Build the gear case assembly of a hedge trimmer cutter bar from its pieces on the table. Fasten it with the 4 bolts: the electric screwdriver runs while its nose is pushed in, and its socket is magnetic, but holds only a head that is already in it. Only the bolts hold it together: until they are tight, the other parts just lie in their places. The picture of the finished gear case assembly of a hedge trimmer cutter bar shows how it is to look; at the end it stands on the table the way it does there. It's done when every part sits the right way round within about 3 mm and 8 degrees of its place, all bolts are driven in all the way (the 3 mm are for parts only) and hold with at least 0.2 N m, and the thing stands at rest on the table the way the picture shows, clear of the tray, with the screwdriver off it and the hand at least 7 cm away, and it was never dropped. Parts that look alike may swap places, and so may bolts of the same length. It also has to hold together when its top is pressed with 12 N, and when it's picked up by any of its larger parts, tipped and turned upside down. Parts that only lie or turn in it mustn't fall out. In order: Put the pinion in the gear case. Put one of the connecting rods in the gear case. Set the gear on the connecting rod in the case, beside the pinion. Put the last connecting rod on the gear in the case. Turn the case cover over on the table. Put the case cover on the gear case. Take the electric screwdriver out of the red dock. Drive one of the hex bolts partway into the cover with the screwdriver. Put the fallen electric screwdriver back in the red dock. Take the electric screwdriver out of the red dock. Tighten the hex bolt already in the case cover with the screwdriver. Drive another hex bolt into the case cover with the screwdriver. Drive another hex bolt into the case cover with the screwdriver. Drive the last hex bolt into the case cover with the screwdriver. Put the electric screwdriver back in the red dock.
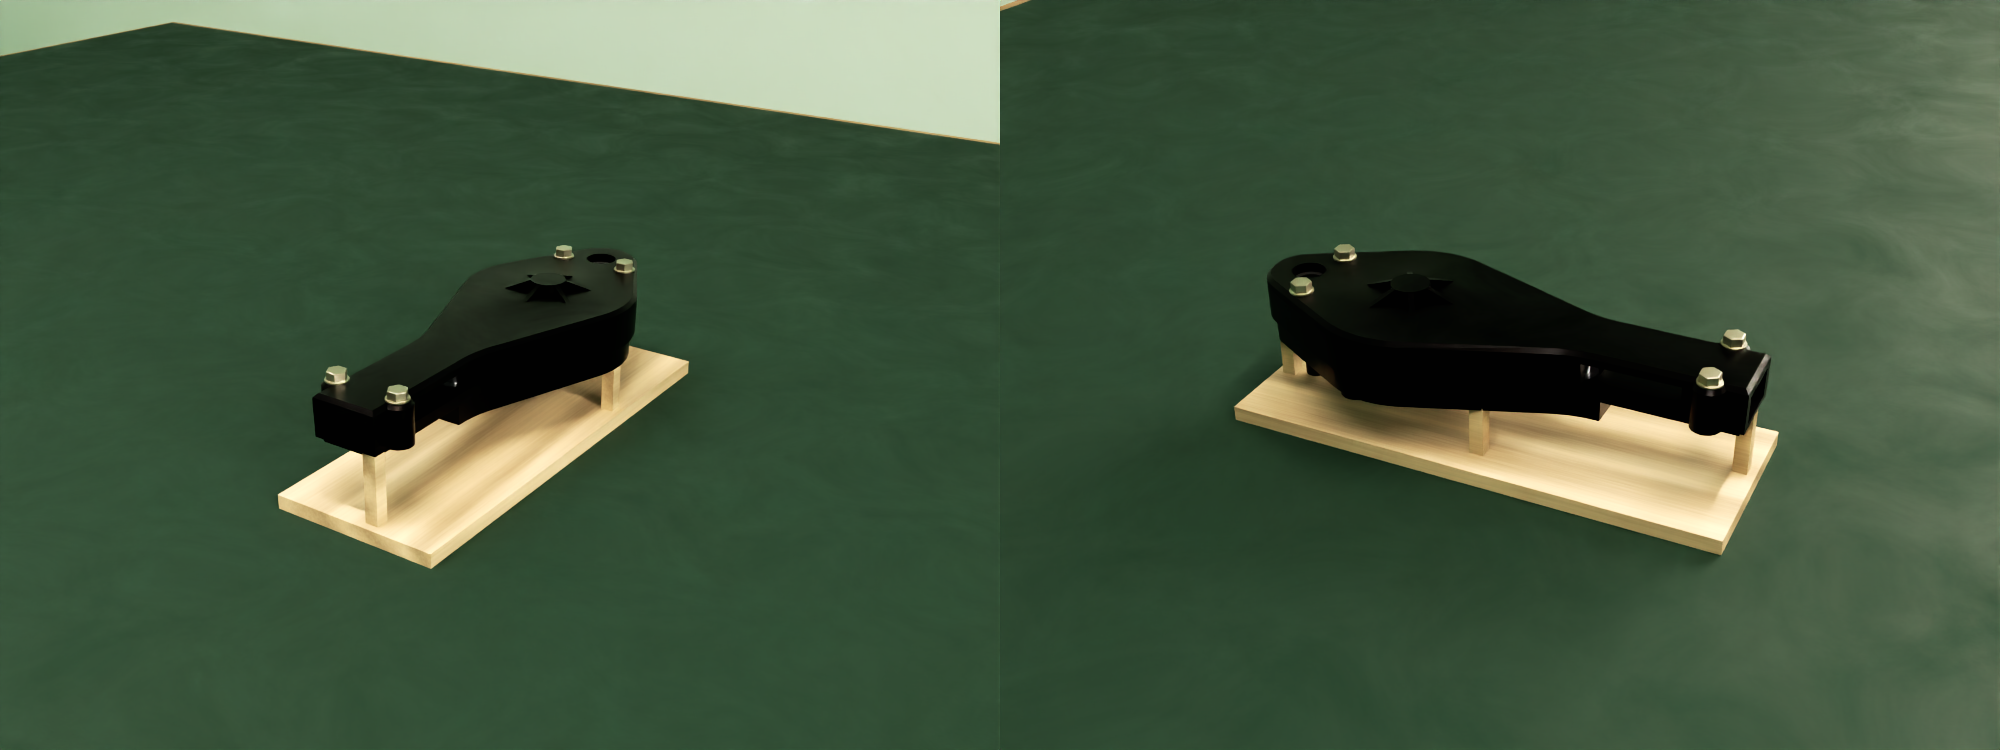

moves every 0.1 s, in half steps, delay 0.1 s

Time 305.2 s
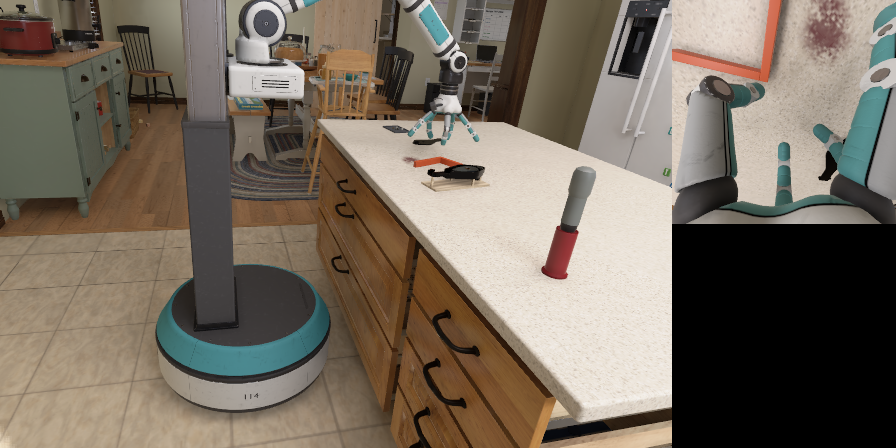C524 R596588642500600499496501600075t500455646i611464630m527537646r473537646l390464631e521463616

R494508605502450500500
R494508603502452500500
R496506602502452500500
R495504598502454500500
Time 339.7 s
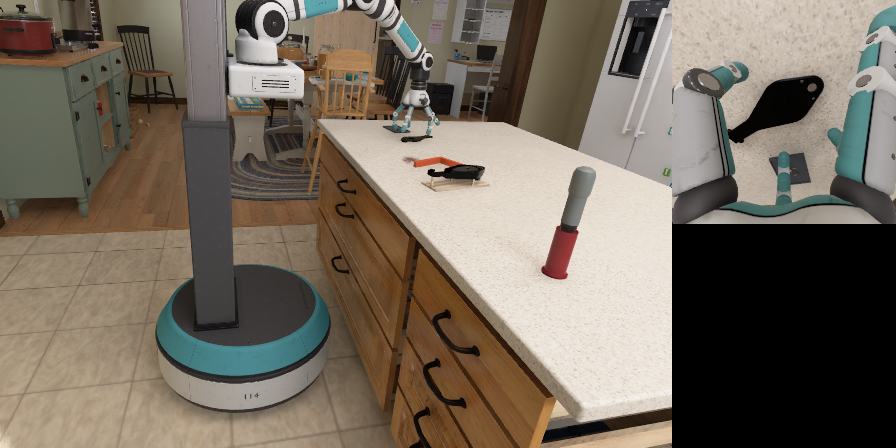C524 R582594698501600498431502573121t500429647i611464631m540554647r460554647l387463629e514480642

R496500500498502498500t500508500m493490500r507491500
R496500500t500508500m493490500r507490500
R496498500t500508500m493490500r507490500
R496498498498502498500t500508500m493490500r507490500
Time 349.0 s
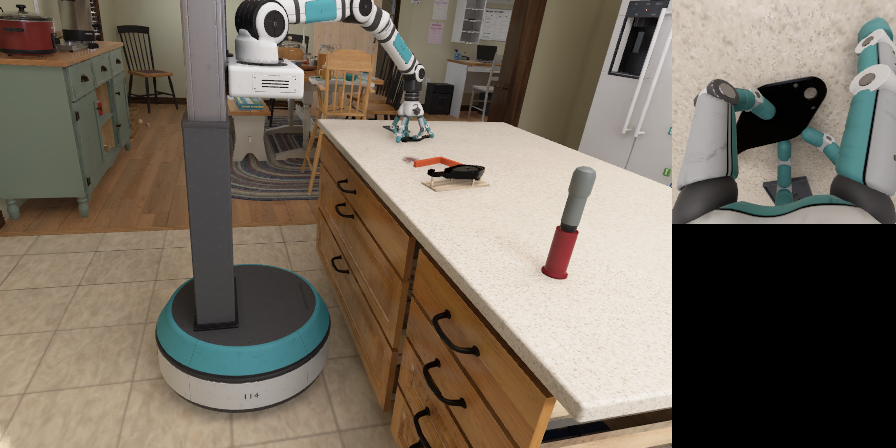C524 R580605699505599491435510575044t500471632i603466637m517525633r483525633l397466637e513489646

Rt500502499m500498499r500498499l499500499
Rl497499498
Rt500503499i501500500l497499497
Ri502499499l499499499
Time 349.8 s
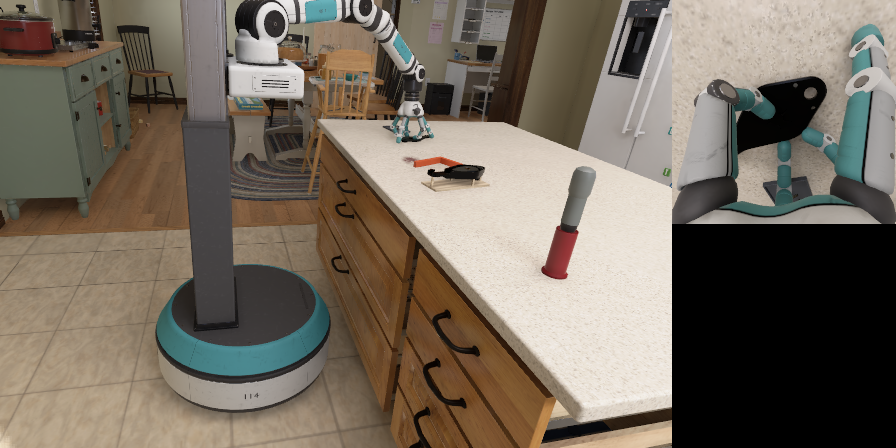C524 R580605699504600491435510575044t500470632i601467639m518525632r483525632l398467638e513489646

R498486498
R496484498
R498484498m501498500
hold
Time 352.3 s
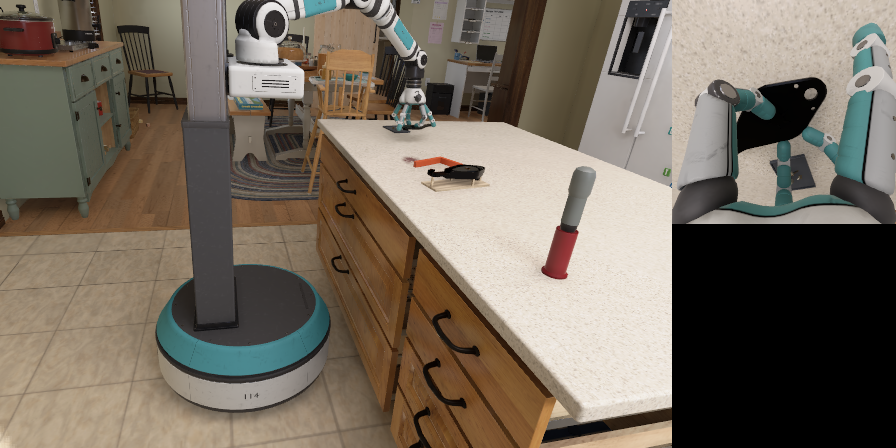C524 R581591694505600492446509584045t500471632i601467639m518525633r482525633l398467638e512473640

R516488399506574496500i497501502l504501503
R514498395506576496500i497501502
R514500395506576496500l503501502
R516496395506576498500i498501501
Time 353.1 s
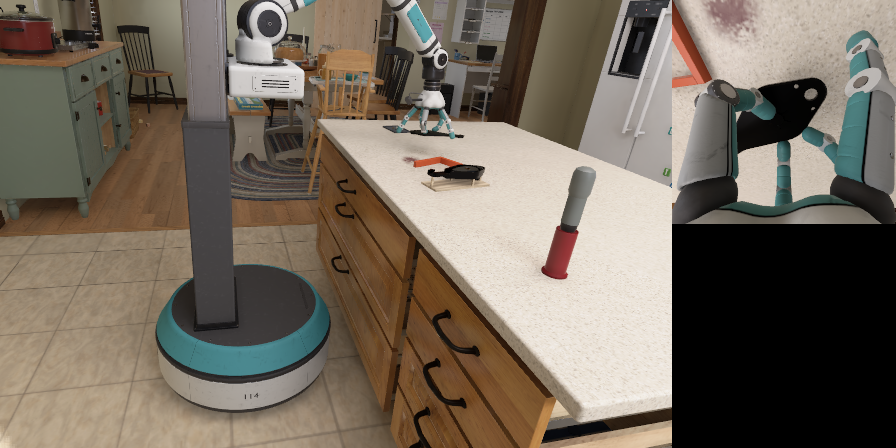C524 R589588650503600498555500584045t500471631i596469641m518525633r482525633l403469641e517458617

R520492393504576500500
R520494393504578500500
R518496395504578502500
R518496397504576502500
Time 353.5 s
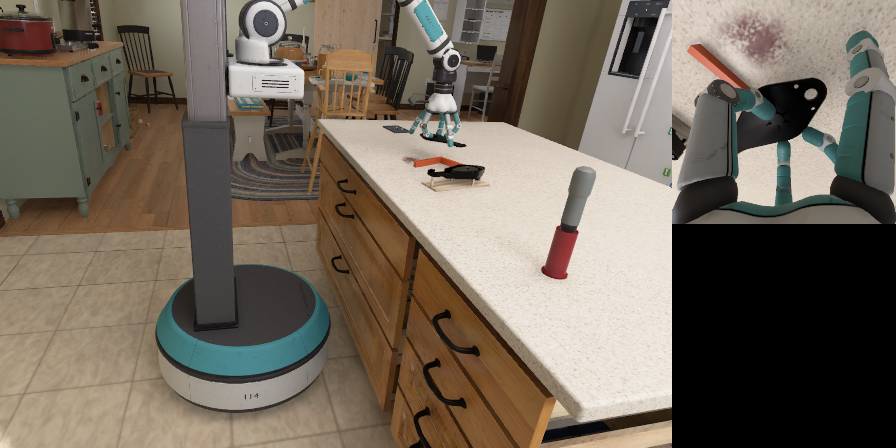C524 R593587627503600500592498539045t500471631i597469641m518525633r482525633l403469641e519455605

R520496399504576502500r501497498
R519496401504576502500
R519496401504576502500
R519498401504576504500
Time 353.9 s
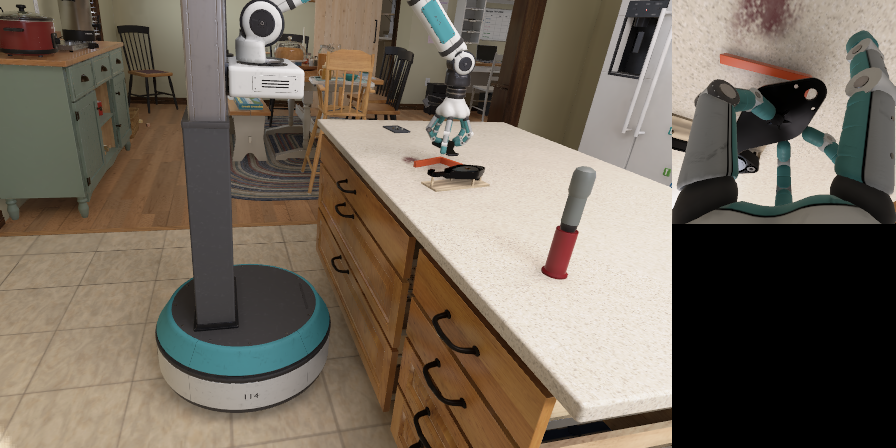C524 R597586605502600503598499481045t500471631i597469641m519525633r482525633l403469641e521455594

R518504399504576504500r501497499
R516502399504576504500
R514496399504576504500
R515492409502568504500
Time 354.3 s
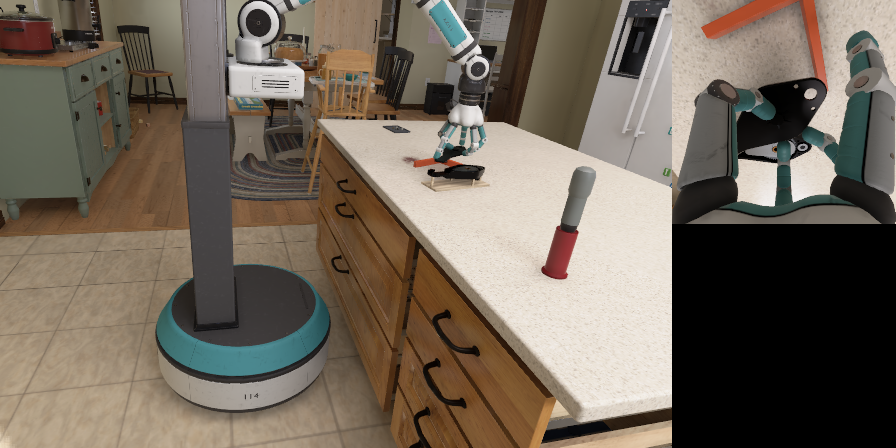C524 R601587583501600506571504430045t500471631i597469641m519525633r482525633l403469641e523458582

R514492421502558506500
R511492441502542504500
R506494462500526502500
R501498482500512500500m499498499
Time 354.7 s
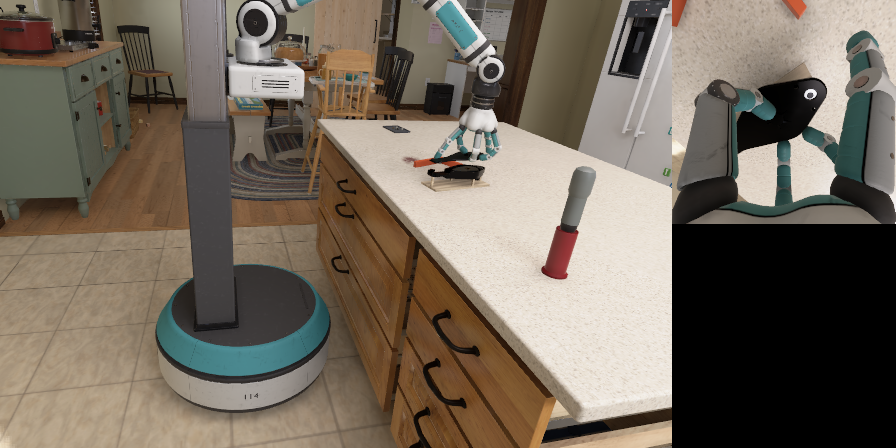C524 R604586568500600508539507408045t500471631i597469641m519525633r482525633l403469641e524461575

R500498496500504500500
R498498500
hold
hold
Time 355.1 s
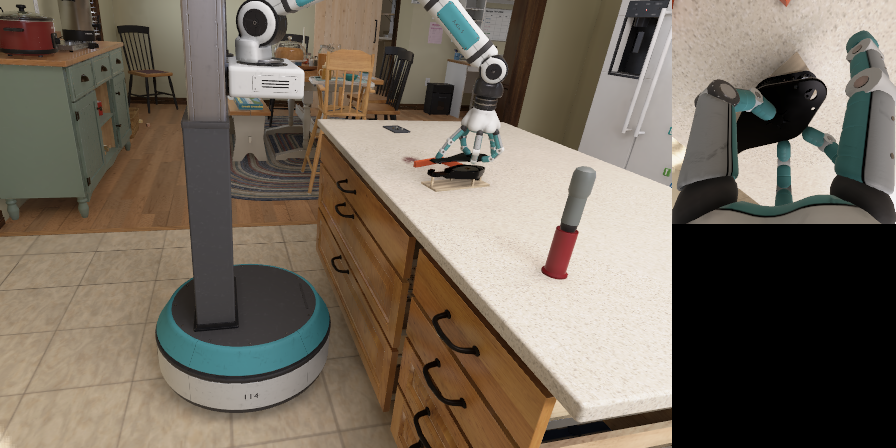C524 R605586566500600508536507407045t500471631i597469641m518525633r482525633l403469641e524461575

R498496500
hold
hold
hold
hold
hold
hold
hold
hold
hold
hold
hold
hold
hold
hold
hold
hold
hold
hold
Rr502497498
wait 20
R498500500
R500508500
R500514502
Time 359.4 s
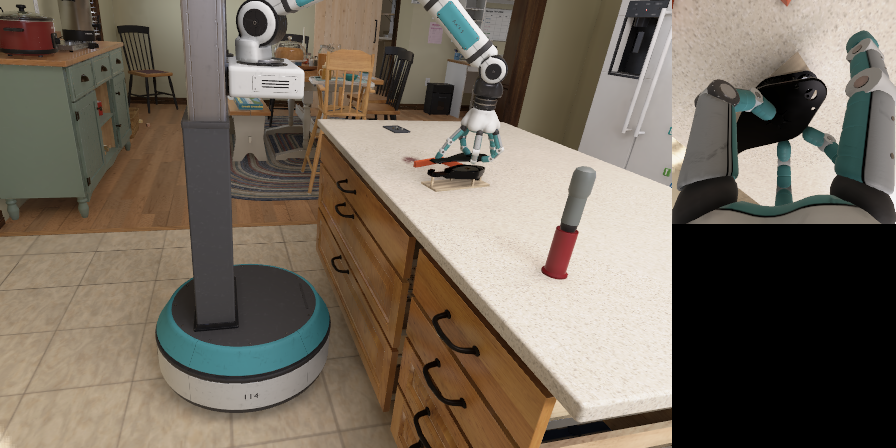C524 R605586567500600508536507407045t500471631i597469641m519525633r482525633l403469641e525462575

R498520502498500500500
R498520502m498499499
R498516500498498500500
R498508500
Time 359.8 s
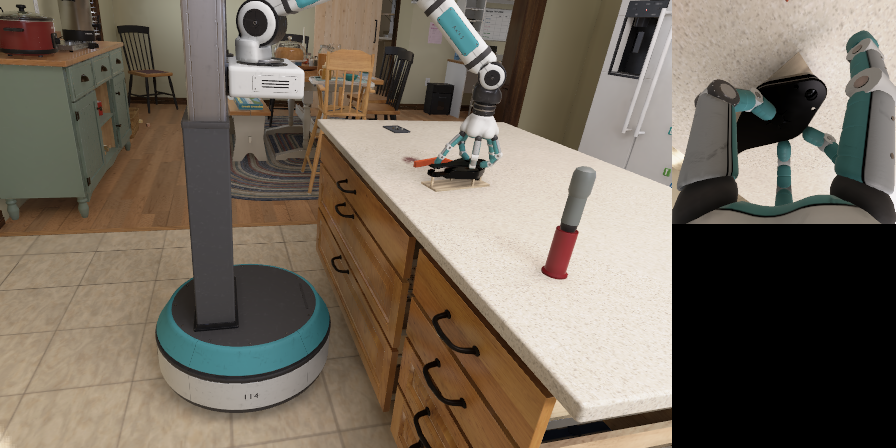C524 R605591567500600507536507407045t500471631i597469641m518525633r482525633l403469641e526465575

R498502500500500500500
R498498500
hold
hold
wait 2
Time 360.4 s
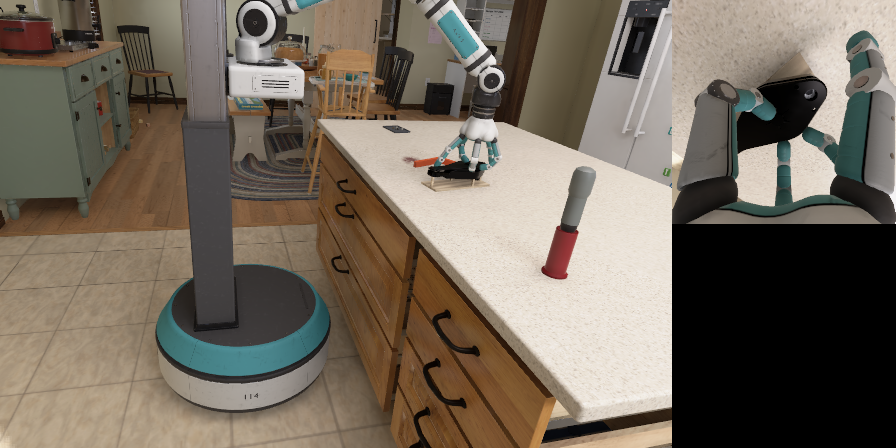C524 R605592567500600507536506407045t500471631i597469641m518525633r482525633l403469641e526465575

R498500500
R498502498
R498502498
R498502498
hold
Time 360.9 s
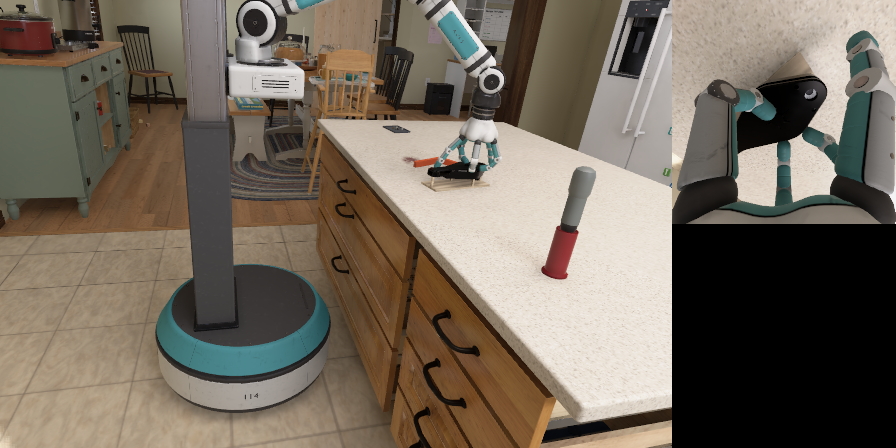C524 R605593567500600507536506407045t500471631i597469641m518525633r482525633l403469641e527466575

hold
Rt500503498i501499499m499498499r502498498l499499499
Ri503499498l497499498
hold
Rt500502499m499499500r501499499
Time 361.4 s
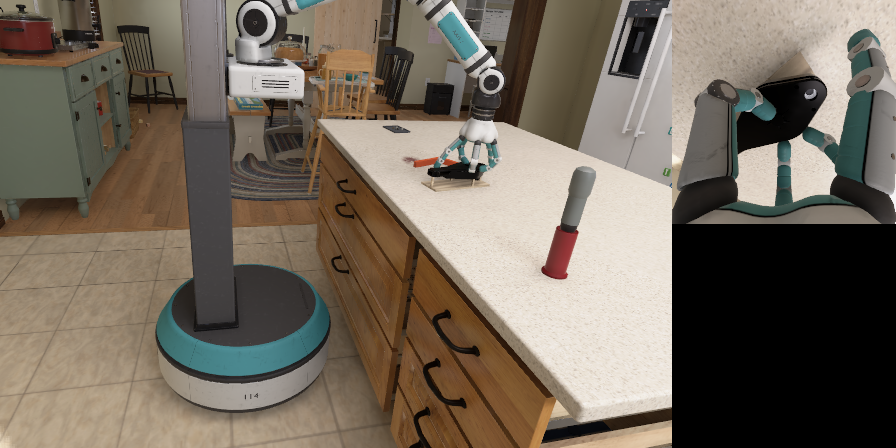C524 R605593567500600507536506407045t500471631i599468640m518525633r482525633l401468640e527466575

R498498500t500501500i499500501m499500500r500499500l501500501
Rt500500501i498501501m500501500r499500500l502501501
Rt500499501r499501500
Rm501501500
hold
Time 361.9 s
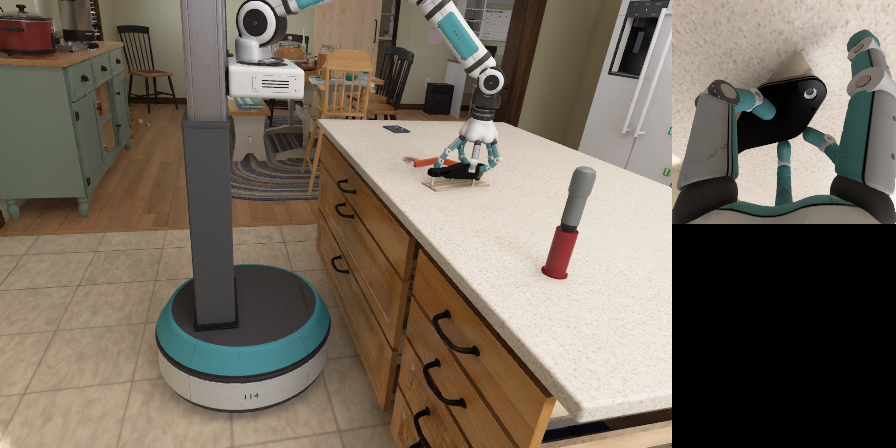C524 R605593567500600507536506407046t500471632i597469641m519526633r481526633l403469641e527466575

R498494500
Ri501499500l499499500
R498492500t500499501i507497495m500501501r499501501l492497495
R498492502t500498502i512496492l489496492
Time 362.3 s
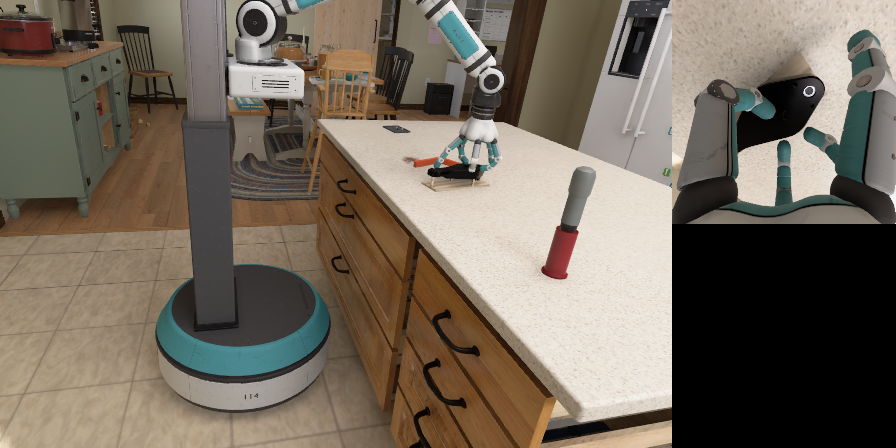C524 R605592567500600507536506407047t500470632i599468640m519526633r481526633l401468640e526465575

R498490502t500497501i512496491l489496491
Rt500498501i509497493l491497493
Ri505498495m500499500l494498495
Ri503499497
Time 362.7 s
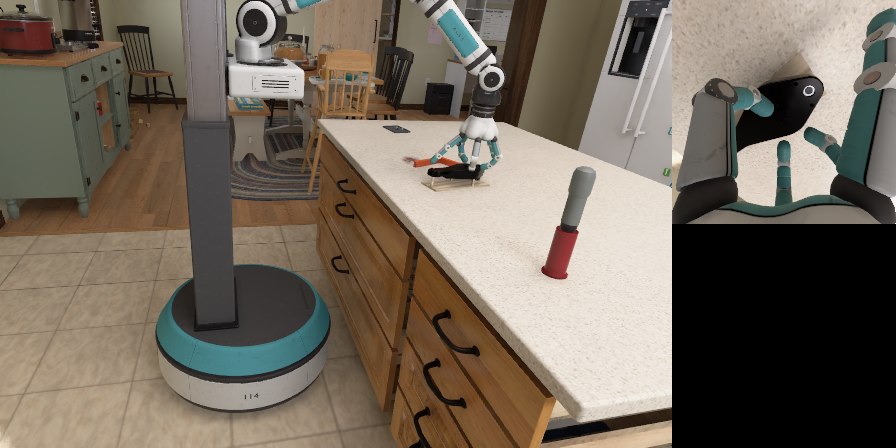C524 R605591567500600507536506407050t500468634i610464631m519527634r480527634l388463630e526465575

Rt500499500i502499498
Rl498500498
R498496498t500498502m501502502r499501502
R498490498t500498502m502503503r499502503
R496482500m501502502r499501502l497499497
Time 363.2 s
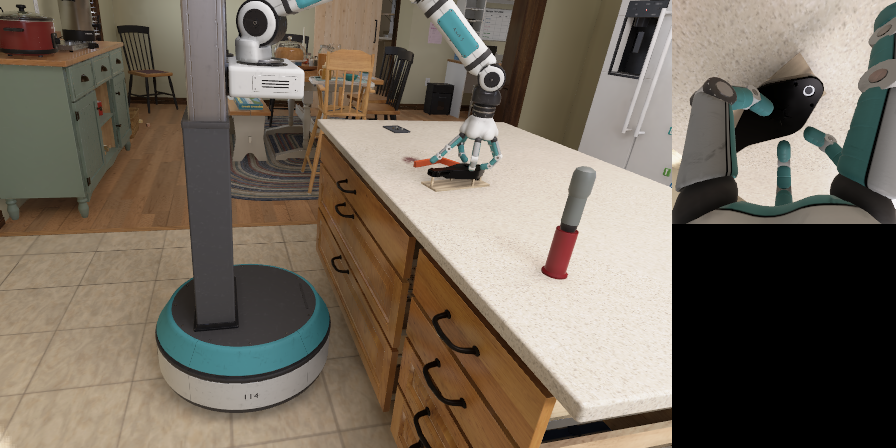C524 R605591567500600507536506407052t500466635i612463629m520527635r480528635l389464631e526464575

R494482502498498500500t500497504m503503505r498503505
R492486504496496500500m500500501r500500501
R492488504494496500500t500496504m502503504r498503504
R492486504494496498500t500500499m500500499r500500499
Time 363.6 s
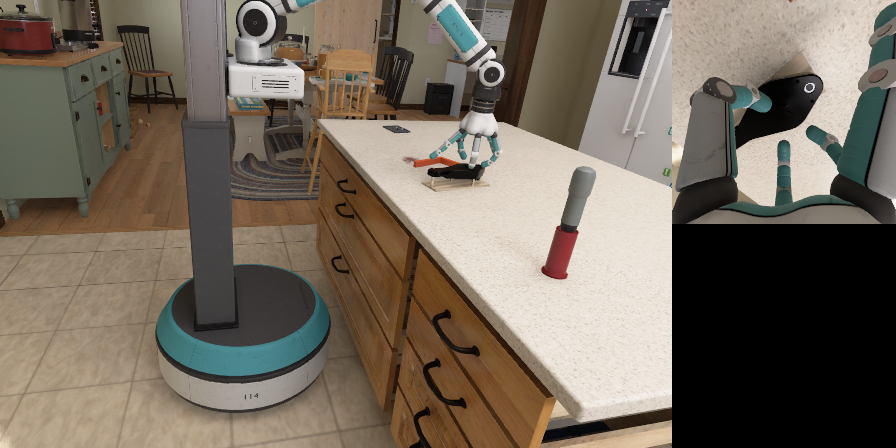C524 R604588567500600505538505408058t500463639i613463629m522530639r478530639l388464630e525461576

R492486504496496498500t500497503m502503504r498503504
R492490504496496500500t500499500m500500501r500500501
R492490504t500495505m502503505r498503505
R494492502496498500500t500494506m504505505r497505505
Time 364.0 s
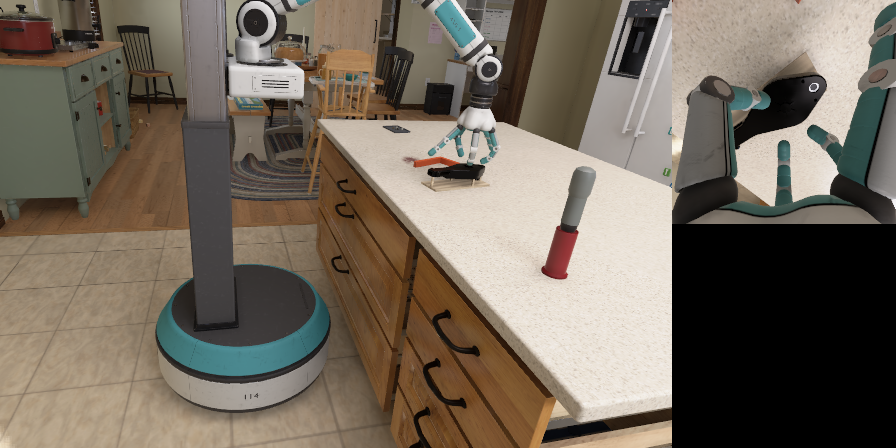C524 R602586568500600501540501409062t500461641i613463629m523532641r477532641l388464630e523459578

R496494500t500491506m506508505r494508505
Rt500490503m506509503r494509503
Rt500491501m505508501r494508501
Rt500494500r496505500
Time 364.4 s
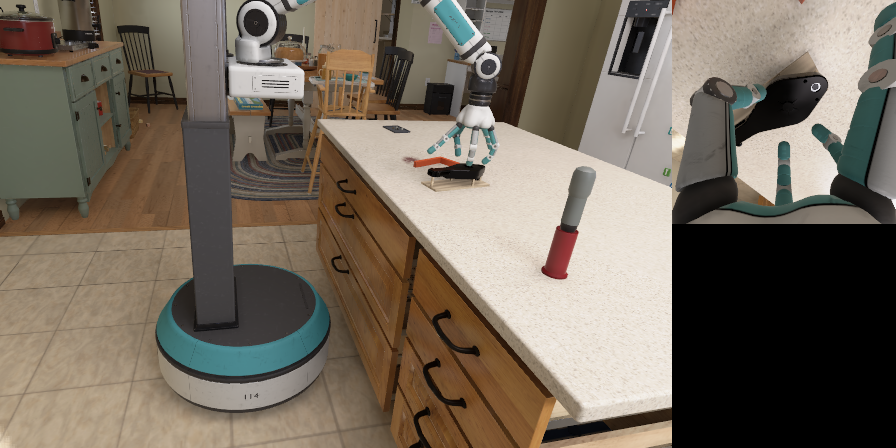C524 R602585568500600500541500409083t500451647i613463629m529540647r471540647l388464630e523458578

hold
Rm501501500
hold
hold
hold
hold
hold
hold
hold
R498498500
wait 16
Rt500497501m502502501r498502501
Rt500487503m508511503r493510503
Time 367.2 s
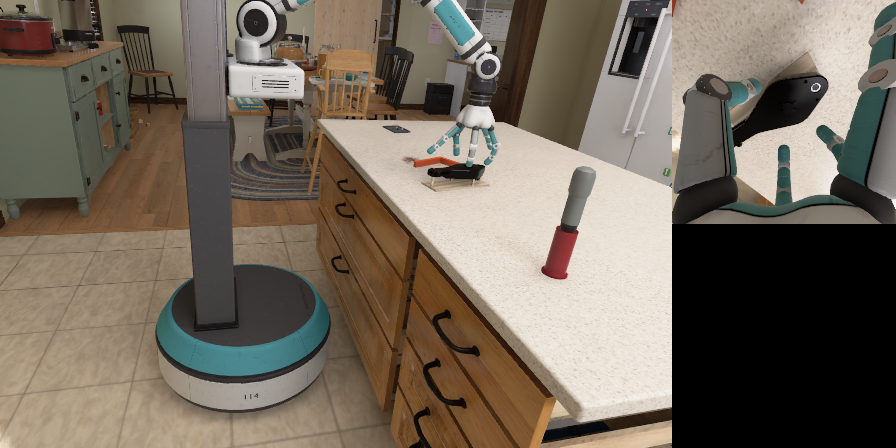C524 R602585569500600500541500409093t500446647i613463629m532544647r468544647l388464630e523458578

Rt500478502m514518502r487518502
Rt500469499m516521500r485521500
Rt500478498m515520498r486520498
Rt500486497m509513497r490514497
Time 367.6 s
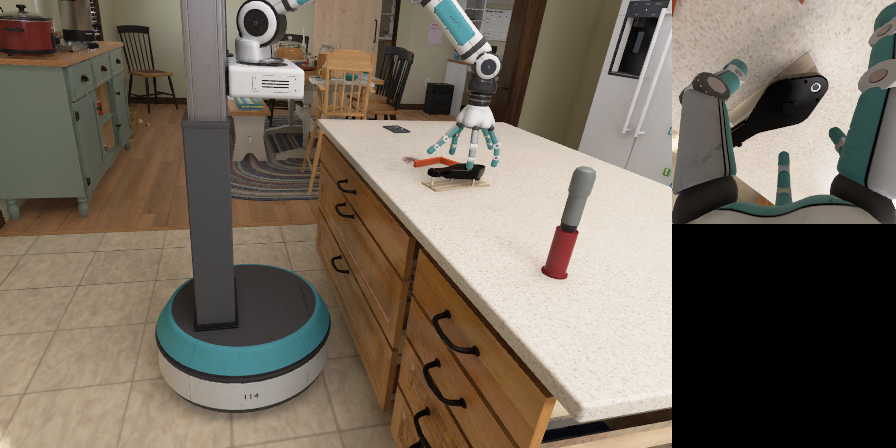C524 R602585569500600500541500409148t500416648i613463629m548566649r453565649l388464630e523458578

Rt500493498m505507498
Rr498503499
Rt500499500
hold
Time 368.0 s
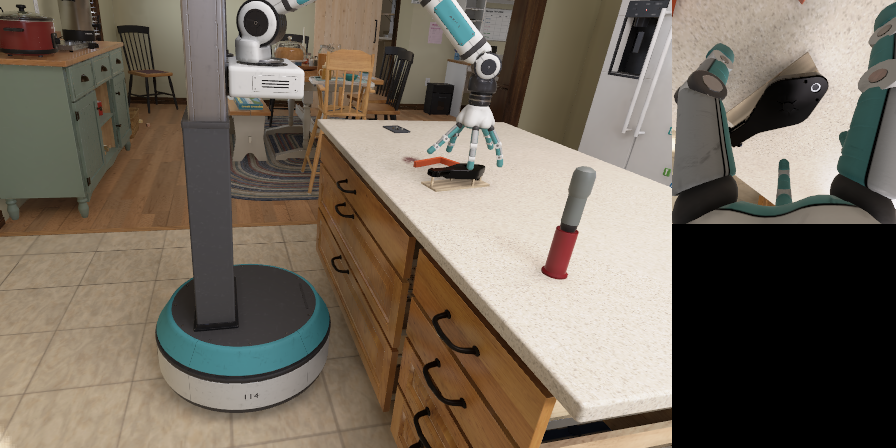C524 R602585569500600500541500409158t500410646i613463629m553572647r447573647l388464630e523458578

hold
R494498498t500505500m498497500r502497500l499500499
R488498495502504498500t500508500m496495500r504494500
R481498491502506496500t500511500m494492500r506492500
R475500491502506496500t500511500m494492500r506491500
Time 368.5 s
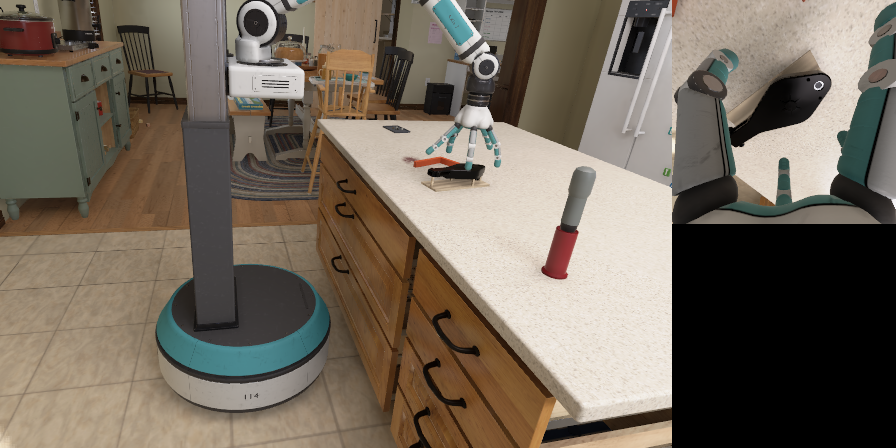C524 R600585568501600501539500408150t500418647i613463629m549567647r451567647l389464631e522456578

R475500491502506496500t500508500m494491500r506491500l498499498
R475502489502508498500t500506500m494491500r506491500
R475500489502508498500t500504500m494491500r507491500
R475500491502506496500t500505500m493491500r507491500
